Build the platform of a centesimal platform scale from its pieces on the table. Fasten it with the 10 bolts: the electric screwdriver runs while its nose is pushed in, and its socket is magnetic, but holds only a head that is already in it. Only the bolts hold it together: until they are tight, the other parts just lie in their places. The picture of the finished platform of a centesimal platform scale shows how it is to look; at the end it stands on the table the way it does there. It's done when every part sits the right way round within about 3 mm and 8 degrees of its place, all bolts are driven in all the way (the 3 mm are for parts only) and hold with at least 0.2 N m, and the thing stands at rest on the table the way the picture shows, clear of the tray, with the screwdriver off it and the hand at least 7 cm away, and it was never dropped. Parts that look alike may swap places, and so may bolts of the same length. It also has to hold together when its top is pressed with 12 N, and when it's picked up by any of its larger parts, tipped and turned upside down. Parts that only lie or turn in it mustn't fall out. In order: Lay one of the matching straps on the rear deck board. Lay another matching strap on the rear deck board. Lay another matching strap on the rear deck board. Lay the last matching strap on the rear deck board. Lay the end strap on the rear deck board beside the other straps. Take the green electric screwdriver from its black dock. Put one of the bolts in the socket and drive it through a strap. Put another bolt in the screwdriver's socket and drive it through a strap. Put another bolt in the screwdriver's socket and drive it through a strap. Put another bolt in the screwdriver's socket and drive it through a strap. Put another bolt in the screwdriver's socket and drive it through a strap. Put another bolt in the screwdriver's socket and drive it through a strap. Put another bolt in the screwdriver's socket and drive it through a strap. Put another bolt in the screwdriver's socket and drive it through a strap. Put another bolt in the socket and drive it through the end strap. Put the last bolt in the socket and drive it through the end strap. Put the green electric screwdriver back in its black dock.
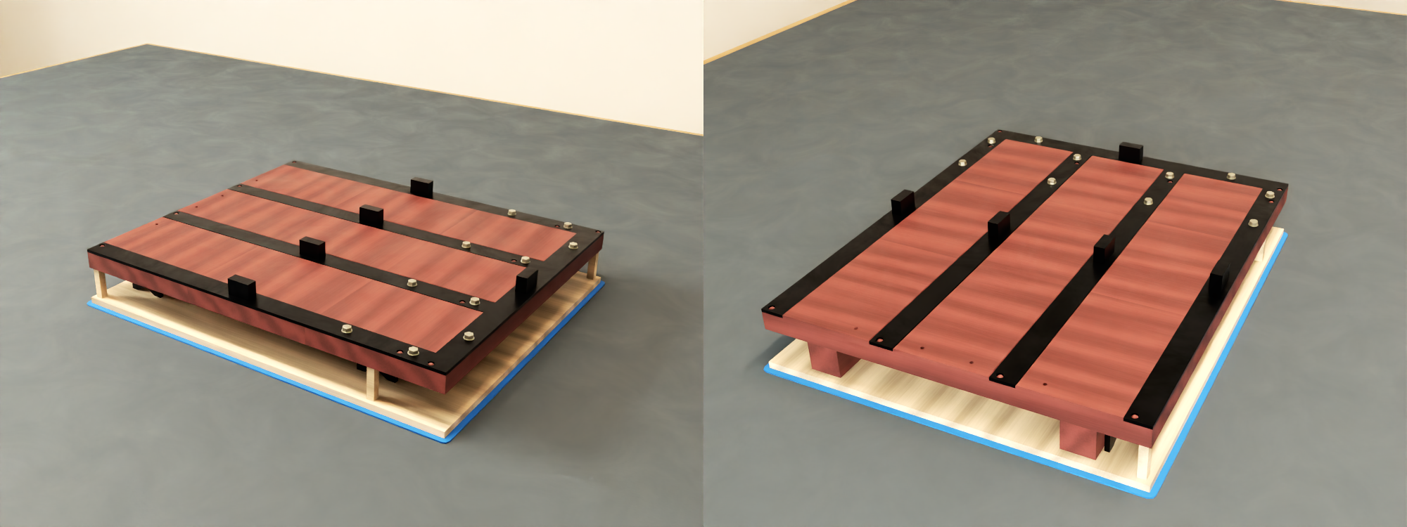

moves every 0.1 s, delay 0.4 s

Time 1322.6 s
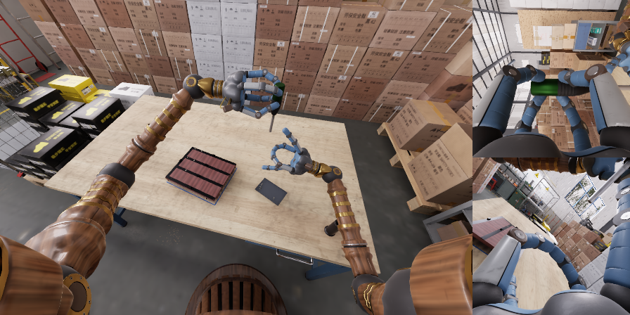C551 R539645378407481533533500594000t500493662i635500667m500507662r366500667e605669251 L533577380599501483487569429040t500531676i530502677m499472677r471499677e397625326 E500550

L508531492500493500500t497480489e499521482
L507524494500496500500t497480489
L506517496t497480489
L503510498t497480489
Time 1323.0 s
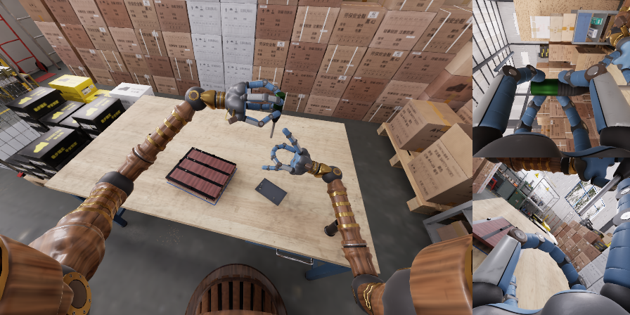C551 R539645378407481533533500594000t500493662i635500667m500507662r366500667e605669251 L535587380600501494495569428040t500531676i530502677m499472677r471499677e395631320 E500550

Lt497480489
Lt497480489
Lt497480489
Lt497480489
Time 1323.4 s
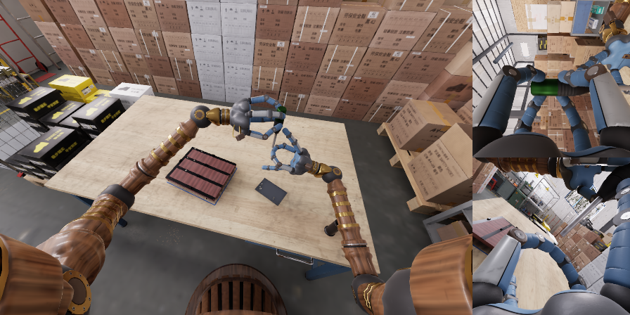C551 R539645378407481533533500594000t500493662i635500667m500507662r366500667e605669251 L539598378600501501500569428040t500531676i530502677m499472677r471499677e396639314 E500550

Lt497480489
Lt497480489
Lt497480489
Lt497480489
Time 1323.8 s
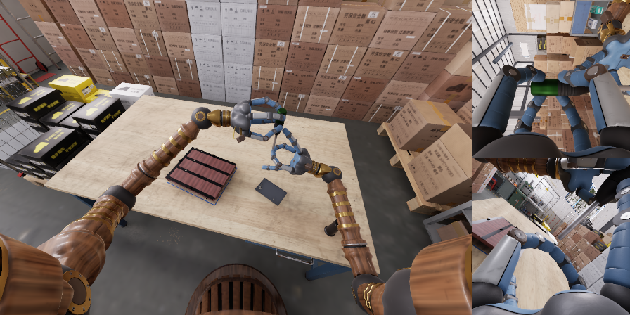C551 R539645378407481533533500594000t500493662i635500667m500507662r366500667e605669251 L539600378600501501500569428040t500531676i530502677m499472677r471499677e396639314 E500550

Lt497480489
Lt497480489
Lt497480489
Lt497480489
Lt497480489
Lt497480489
Lt497480489
Lt497480489
Lt497480489
Lt497480489i470480481
Lt497480489
Lt497480489
Lt497480489
Lt497480489
Lt497480489
Lt497480489
Lt497480489
Lt497480489
Lt497480489
Lt497480489
Lt497480489
Lt497480489
Lt497480489
Lt497480489
Lt497480489
Lt497480489
Lt497480489
Lt497480489
Lt497480489
Lt497480489
Lt497480489
Lt497480489
Lt497480489
Lt497480489
Lt497480489
Lt497480489
Lt497480489
Lt497480489
Lt497480489
Lt497480489
Lt497480489
Lt497480489
Lt497480489
Lt497480489
Lt497480489
Lt497480489
Lt497480489
Lt497480489
Lt497480489
Lt497480489
Lt497480489
Lt497480489
Lt497480489
Lt497480489
Lt497480489
Lt497480489
Lt497480489
Lt497480489
Lt497480489
Lt497480489
Lt497480489
Lt497480489
Lt497480489
Lt497480489
Lt497480489
R499498498 Lt497480489
R499496498 Lt497480489
R499494498 Lt497480489
R499494498 Lt497480489
R499495498 Lt497480489
Lt497480489
R499498498 Lt497480489
R499498498 Lt497480489
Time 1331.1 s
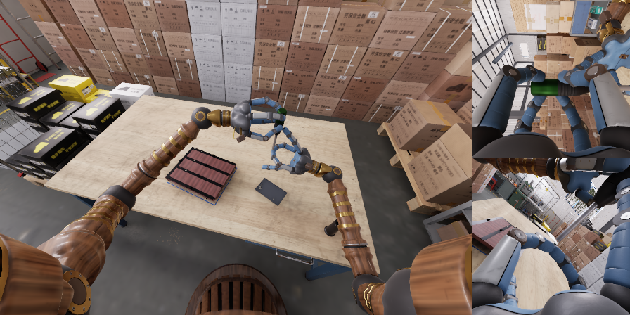C551 R539644378407481533533500594000t500493662i635500667m500507662r366500667e605669251 L539600378600501501500569428040t500531676i530502677m499472677r471499677e396639314 E500550

R499498499 Lt497480489
Lt497480489
Lt497480489
R499498498 Lt497480489
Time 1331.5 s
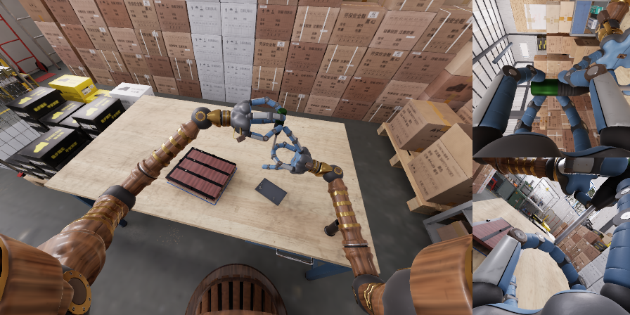C551 R539642378407481533533500594000t500493662i635500667m500507662r366500667e605669251 L539600378600501501500569428040t500531676i530502677m499472677r471499677e396639314 E500550

R499498497 Lt497480489
R500498498 Lt497480489
R501498500 Lt497480489
R499499501 Lt497480489
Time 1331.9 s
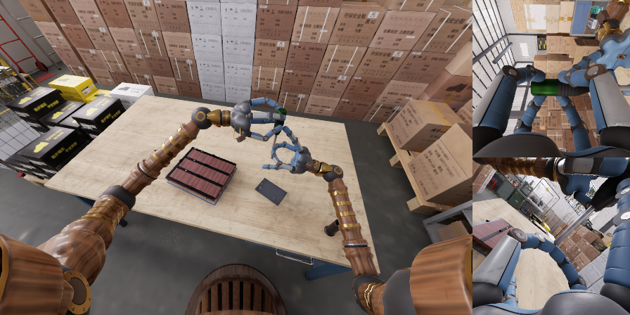C551 R539642378407481533533500594000t500493662i635500667m500507662r366500667e605669251 L539600378600501501500569428040t500531676i530502677m499472677r471499677e396639314 E500550

R497499500 Lt497480489
R499498497 Lt497480489
R500498496 Lt497480489
R500498498 Lt497480489
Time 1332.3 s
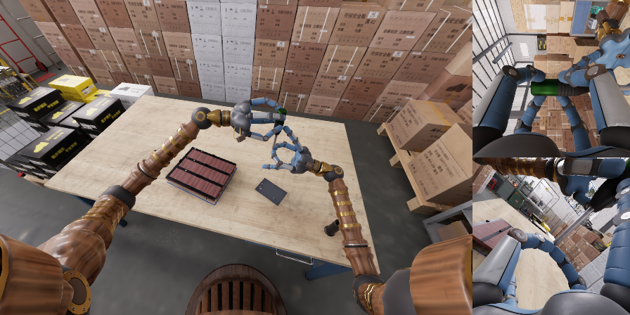C551 R539642378407481533533500594000t500493662i635500667m500508662r366500667e605669251 L539599378600501501500569428040t500531676i530502677m499472677r471499677e396639314 E500550

Re505498503 Lt497480489
Lt497480489
R500499499 Lt497480489
R500500499 Lt497480489
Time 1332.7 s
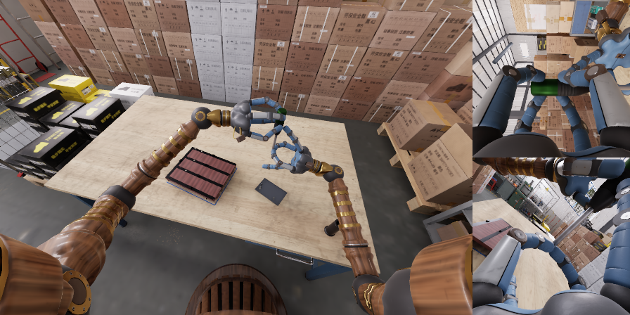C551 R539642377407481533533500594000t500493662i635500667m500508662r366500667e605669251 L539599378600501501500569428040t500531676i530501677m499472677r471499677e396639314 E500550

R499502499 Lt497480489
R499504498 Lt497480489
R499505498 Lt497480489
R499506499 Lt497480489
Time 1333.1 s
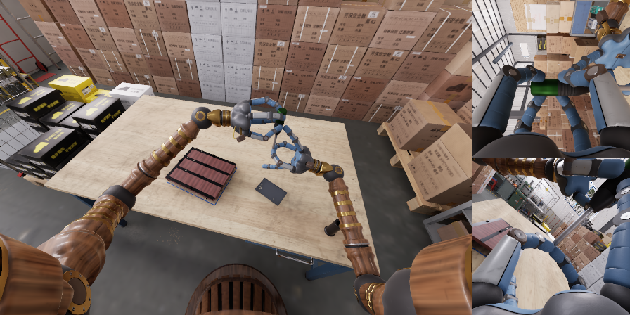C551 R539641378407481533533500594000t500493662i635500667m500508662r366500667e606669251 L539599378600501501500569428040t500531676i530502677m499472677r471498677e396639314 E500550

R499506499 Lt497480489
Lt497480489
R499501499 Lt497480489
Lt497480489
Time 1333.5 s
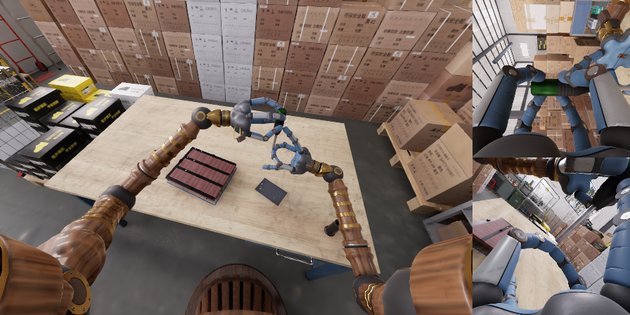C551 R539643378407481533533500594000t500493662i635500667m500508662r366500667e605669251 L539599378600501501500569428040t500531676i530502677m499472677r471499677e396639314 E500550

Lt497480489
Lt497480489
Lt497480489
Lt497480489
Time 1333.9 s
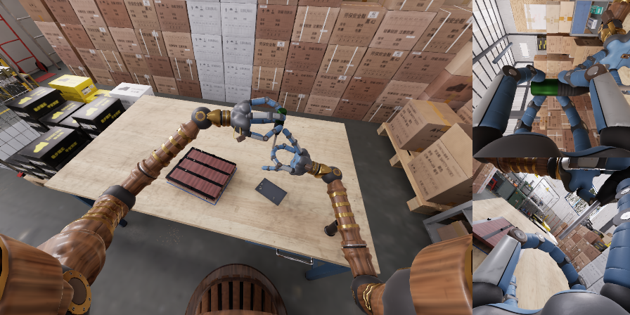C551 R539645378407481533533500594000t500493662i635500667m500508662r366500667e604669251 L539599378600501501500569428040t500531676i530502677m499472677r471499677e396639314 E500550

Lt497480489
Lt497480489
Lt497480489
Lt497480489
Lt497480489
Lt497480489
Lt497480489
Lt497480489
Rm501498499 Lt497480489
Lt497480489
Lt497480489
Rm501498498 Lt497480489
Lt497480489
Rm500498498 Lt497480489
Lt497480489
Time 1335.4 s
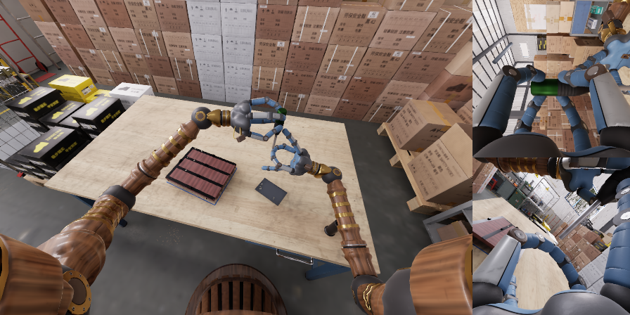C551 R539645378407481533533500594000t500493662i635500667m500507662r366500667e604669251 L539599378600501501500569428040t500531676i530502677m499472677r471499677e396639314 E500550

Lt497480489
Lt497480489
Lt497480489
Lt497480489
Lt497480489
Lt497480489
Lt497480489
Lt497480489
Lt497480489
Lt497480489
Lt497480489
Lt497480489
Lt497480489
Lt497480489
Lt497480489
Lt497480489
Lt497480489
Lt497480489
Lt497480489
Rm499498499 Lt497480489
Lt497480489
Lt497480489
Lt497480489
Rm500498498 Lt497480489
Lt497480489
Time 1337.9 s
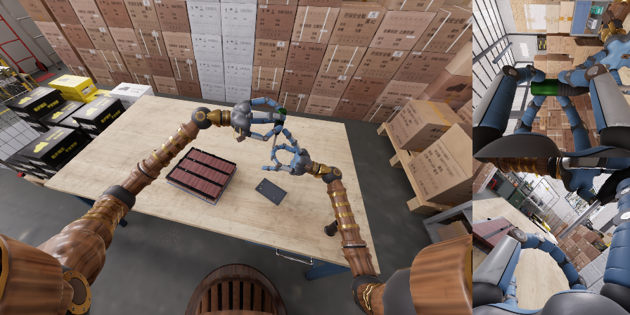C551 R539645378407481533533500594000t500493662i635500667m501508662r366500667e604669251 L539599378600501501500569428040t500531676i530502677m499472677r471499677e396639314 E500550

Lt497480489
Lt497480489
Lt497480489
Lt497480489
Lt497480489
